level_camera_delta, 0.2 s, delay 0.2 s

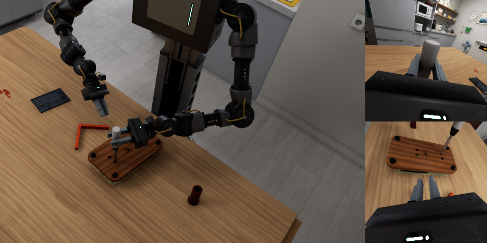R -139 1125 1025, 49 55 -68, -55 -41 -73, 16. L -81 1034 822, -92 4 -40, -40 0 92, 30. Base. Camera 1250, 13 73 67, 99 -17 0

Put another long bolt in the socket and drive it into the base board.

R489502506497495507500 L501504501500500500470 B500500500
